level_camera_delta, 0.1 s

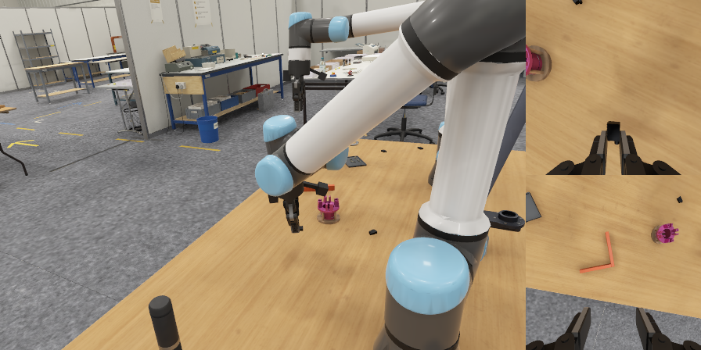R 103 270 1260, -7 99 -12, -23 -14 -96, 52. L 45 491 835, 9 98 16, -7 16 -98, 14. Camera 586, -3 38 92, 100 8 0

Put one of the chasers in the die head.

R512511459489473513495 L514471522513473484495
